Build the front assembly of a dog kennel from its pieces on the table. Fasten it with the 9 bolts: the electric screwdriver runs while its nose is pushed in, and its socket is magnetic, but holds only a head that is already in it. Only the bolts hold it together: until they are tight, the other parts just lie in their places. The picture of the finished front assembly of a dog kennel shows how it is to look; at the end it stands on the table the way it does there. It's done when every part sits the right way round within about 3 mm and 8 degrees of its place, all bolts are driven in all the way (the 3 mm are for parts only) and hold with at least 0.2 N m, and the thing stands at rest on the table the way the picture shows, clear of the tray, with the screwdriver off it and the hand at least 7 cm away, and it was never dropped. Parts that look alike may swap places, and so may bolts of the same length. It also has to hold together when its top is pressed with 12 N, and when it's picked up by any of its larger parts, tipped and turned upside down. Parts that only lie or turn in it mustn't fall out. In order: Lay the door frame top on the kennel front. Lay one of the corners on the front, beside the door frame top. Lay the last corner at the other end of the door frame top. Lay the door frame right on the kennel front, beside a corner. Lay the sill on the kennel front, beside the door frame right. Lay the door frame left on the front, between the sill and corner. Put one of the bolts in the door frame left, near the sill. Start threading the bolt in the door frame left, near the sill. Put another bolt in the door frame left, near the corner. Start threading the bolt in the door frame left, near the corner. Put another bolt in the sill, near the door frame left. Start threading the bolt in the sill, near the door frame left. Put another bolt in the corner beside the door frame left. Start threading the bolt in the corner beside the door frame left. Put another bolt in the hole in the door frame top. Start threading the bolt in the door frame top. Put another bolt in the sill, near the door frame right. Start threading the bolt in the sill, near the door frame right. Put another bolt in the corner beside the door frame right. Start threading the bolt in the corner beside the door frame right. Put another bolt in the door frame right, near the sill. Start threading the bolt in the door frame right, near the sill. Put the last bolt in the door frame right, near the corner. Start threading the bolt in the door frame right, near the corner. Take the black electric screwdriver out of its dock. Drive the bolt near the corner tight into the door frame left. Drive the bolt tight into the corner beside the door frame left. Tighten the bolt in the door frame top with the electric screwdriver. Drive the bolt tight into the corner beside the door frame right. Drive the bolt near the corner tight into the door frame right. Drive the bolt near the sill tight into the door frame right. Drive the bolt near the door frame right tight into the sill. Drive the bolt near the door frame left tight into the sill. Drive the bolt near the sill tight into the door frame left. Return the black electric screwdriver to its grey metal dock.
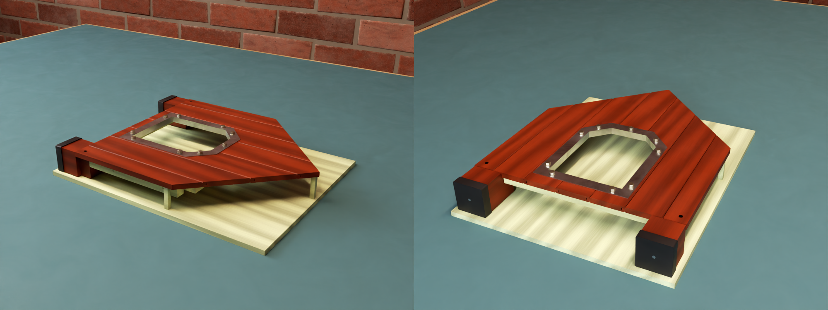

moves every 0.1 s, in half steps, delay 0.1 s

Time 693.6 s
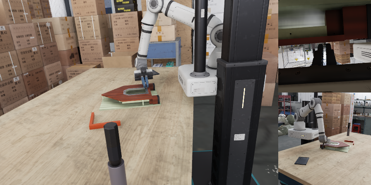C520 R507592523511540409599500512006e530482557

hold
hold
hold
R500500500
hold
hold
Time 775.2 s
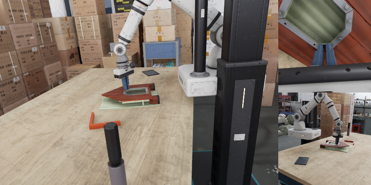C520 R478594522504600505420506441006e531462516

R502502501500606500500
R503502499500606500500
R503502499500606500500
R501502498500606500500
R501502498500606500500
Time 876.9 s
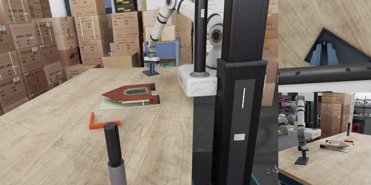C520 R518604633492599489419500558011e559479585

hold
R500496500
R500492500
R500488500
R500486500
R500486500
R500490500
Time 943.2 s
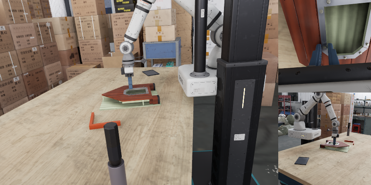C520 R484594526500600500506500400014e535458520

R498468499500496500500
R500456500500490500540
R499450502500476500540
R499450502501460498540
R496454499500446500540
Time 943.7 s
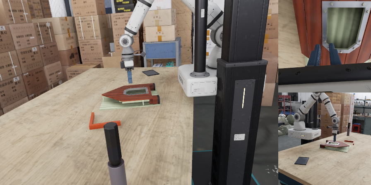C520 R484584526499600500519500402024e540453519

R496458499500434500534
R497462501501430498500
R494464501501428498500
R496464502498428499500
R496462502498428499500
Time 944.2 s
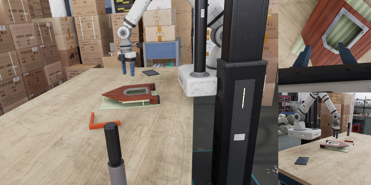C520 R483573526500600500572500431062e546448518

R497462501500428500500
R498466499500428500500
R498464499500428500500
R500464500500428500500
R500464500501428498500
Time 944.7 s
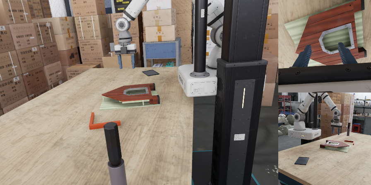C520 R482562526500600499600500497062e552444518

R502464501501428498500
R503464499500428500500
R503462499500428500500
R504462498500428500500
R504464498500428500500
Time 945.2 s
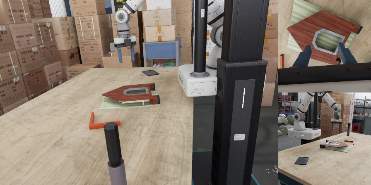C520 R483553526500600500581500559062e558440517

R506464499498428499500
R504464501499428497500
R502466501501430498500
R504468501500436500500
R504472501500448500500
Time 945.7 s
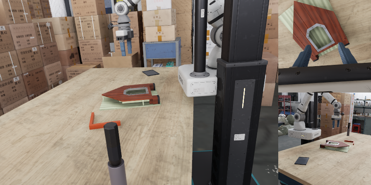C520 R483544526501600500534500594062e562438517

R504480501500462500500
R500490500500480500500
hold
R500500500
R500500500500500500500
hold
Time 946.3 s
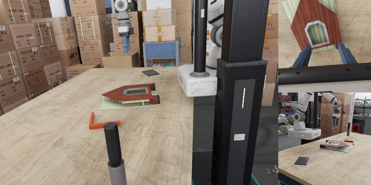C520 R484541526501600500512500599062e564437516

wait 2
B499500500
B494500500
R501500498 B488500500
B482500500
B476500500
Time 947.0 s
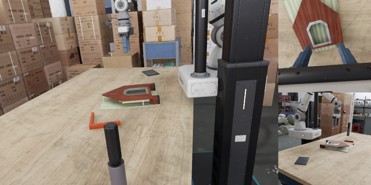C520 R484541522501600499512500599062e564437512

B470500500
B465500501
B460500501
B456500501
B452500501
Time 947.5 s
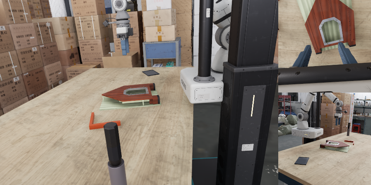C520 R484541502501600499512500599062e564437492

B448500501
R499500497 B446500501
B445500502
B445500502
B444500502
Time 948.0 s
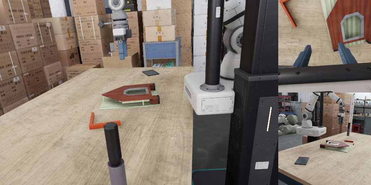C520 R483541477501600500512500599062e563437470

B445499502
R501500498 B447499502
B449499502
B452499502
B456499502
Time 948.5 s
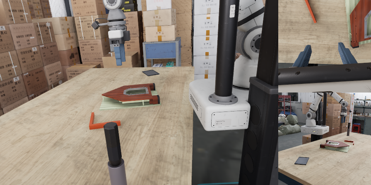C520 R483541445501600500511500599062e563437436

B460499501
R501500506 B465499500
B471499499
R502500504 B477499499
R501500506 B483499498
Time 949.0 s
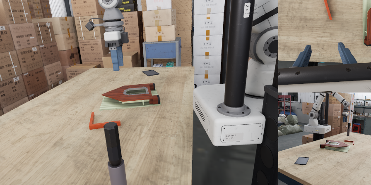C520 R483541429501600500511500599062e563437421

R502498504 B489499498
hold
R501500503
hold
hold
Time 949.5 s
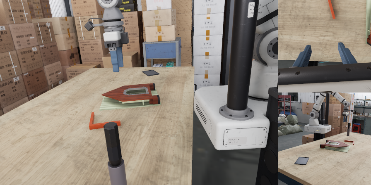C520 R483541426501600500511500599062e563437416

hold
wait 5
B500500500
hold
R499500497 B500500505
R496500488500498500500 B500500517
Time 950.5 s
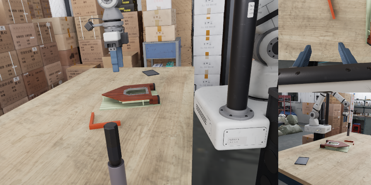C520 R483541426501600500511500599062e563437416

R494500469500492500500 B500500535
R491500446500486500500 B500500555
R489500430500484500500 B501500572
R493500428500484500500 B502501586
R498500436500486500500 B503500597
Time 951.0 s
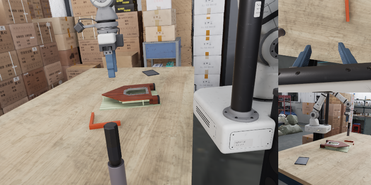C520 R479541399501600500490500600062e559437405

R504500447500488500500 B502499604
R508498460500492500500 B502499608
R507500476500494500500 B503499606
R499502497498498499500 B502497594
R499500523497504501500 B500495580
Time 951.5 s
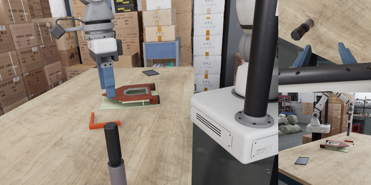C520 R484541358501600501459500591062e558438390

R495498543499510502500 B500494564
R485500558500514500500 B501494544
R480500569500516500500
R483498568500516500500
R489500553500512500500
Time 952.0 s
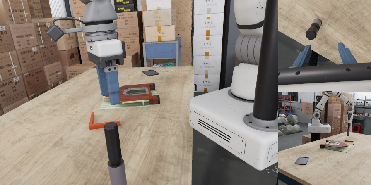C520 R485541356501600500457501590062e558437390

R490500537500508500500
R493500524500506500500
R496498517
R498500511
R498500506502502501500
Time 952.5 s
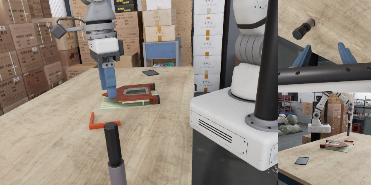C520 R483541364501600499462501593062e558436394

R501500503
hold
R500500500 B500500500
hold
hold
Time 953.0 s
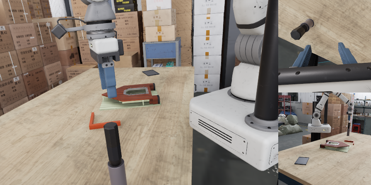C520 R483541365500600500463500593062e558436394

hold
hold
hold
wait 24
R499506497500490500500
R498512492498480499500
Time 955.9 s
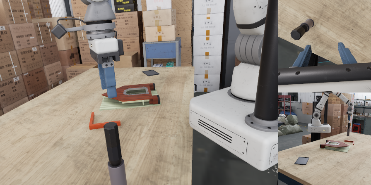C520 R483541365501600500463500593062e558436394

R504518473498476499500
R507516454500478500500
R510514435502486501500
R510510425500494500500
R508506431
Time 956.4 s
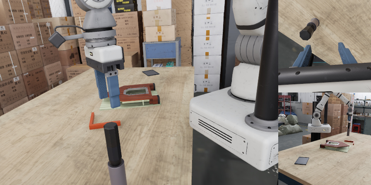C520 R484545355501600500448500585062e556438389

R507506447
R504504469
hold
hold
hold
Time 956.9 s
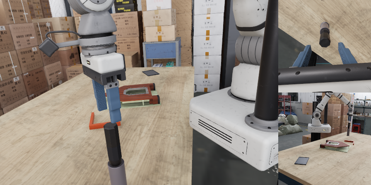C520 R486546344501600500447501585062e554440384

hold
hold
R500500500
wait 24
R500504500500504500482
R500516500500514500500
R498530499500524500500
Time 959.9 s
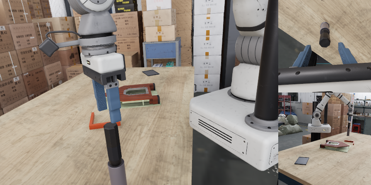C520 R486547344501600500449501586059e554440383

R498544499500530500500
R498552499500526500500
R498554499500516500500
R498554499
R500554500
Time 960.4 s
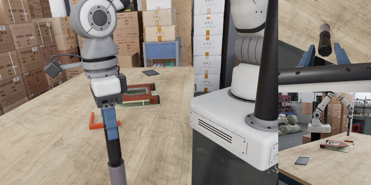C520 R485559343501600500467500595044e548445380

R499550502
R499540502
R500528500
R502514501
hold
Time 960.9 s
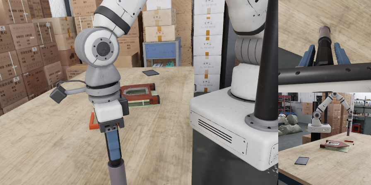C520 R485570344501600500467500594044e544448378

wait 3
R500498500500500500460
R500498500500500500460
R500500500500500500460
R500500500500500500460
R500500500500500500466
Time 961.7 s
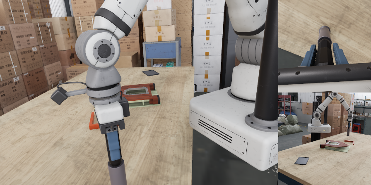C520 R485570344501600500467501594030e544448378

hold
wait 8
R500496500
R500480500
R500460500
R500434500
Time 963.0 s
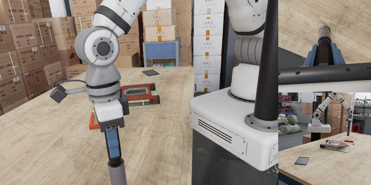C520 R485566344501600500467501594030e546447379

R500418500
R500408500
R499406502
R500412507
R501424520
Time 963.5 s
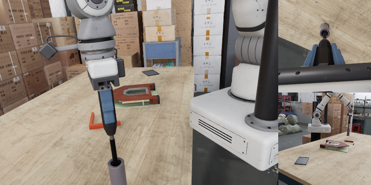C520 R485545344501600500467501594030e553441383

R497448547
R490470575500504500500
R478490594500508500500
R467498599500514500500
R458504597502520501500
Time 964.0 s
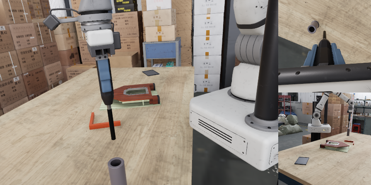C520 R482536361501600499471501596030e559436392

R456506598502524501500
R454506600500526500500
R455506602500526500500
R459508607502524501500
R465508609502524501500
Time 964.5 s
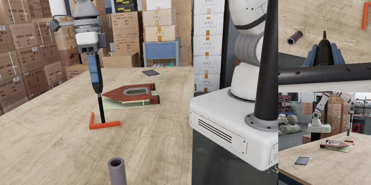C520 R469538390501600499495501600030e552438402

R471508611502524501500
R477510610500526500500
R481510610500526500500
R484508610502524501500
R489508609503524499500
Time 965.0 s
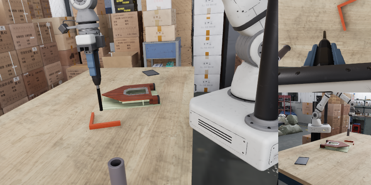C520 R463541420500600499518501598030e546441413

R495508608501524498500
R500506611500524500500
R504504612502522501500
R508504609502522501500
R514506608502524501500
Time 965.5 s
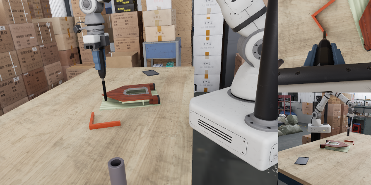C520 R463543446500600499536501593030e544443422

R519510607500524500500
R523510605500522500500
R529512604500522500500
R534510603502524501500
R540508602503524499500
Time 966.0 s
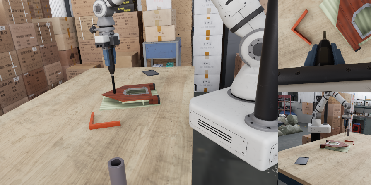C520 R470546474500600499555501583030e544446435

R544510600501522498500
R547514595500520500500
R545516586502520501500
R537524563502514501500
R524532540501508498500
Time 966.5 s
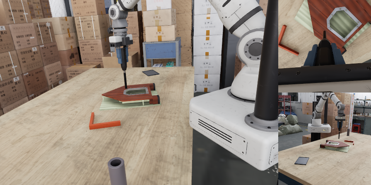C520 R482551500499600499571501570030e547450449

R511534519501504498500
R506526506
R504514498
R501502498
hold
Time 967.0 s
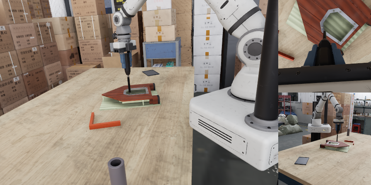C520 R484557503500600500572500569030e546452451

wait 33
R502500497
R506502494
R506502494
R507502497
hold
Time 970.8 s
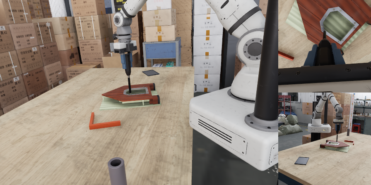C520 R485558502500600500572500569030e546452451

hold
hold
hold
hold
R501498498
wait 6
R500500500500502500500
R500504500
R500506500
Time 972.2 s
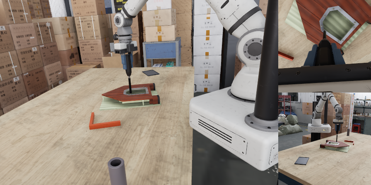C520 R485559502500600500573500569030e546451451

R501506498
R501508498
R500510500
R500512500
R500512500
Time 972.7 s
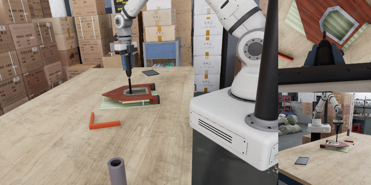C520 R485560502500600500573500569030e546452451

R501512498
R500512500
R500510500
R500510500
R500512500
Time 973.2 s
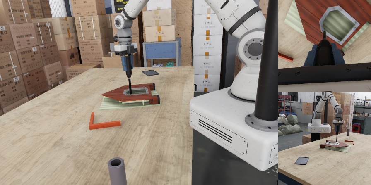C520 R485561502500600500573500569030e545452451

hold
hold
R500512500
hold
hold
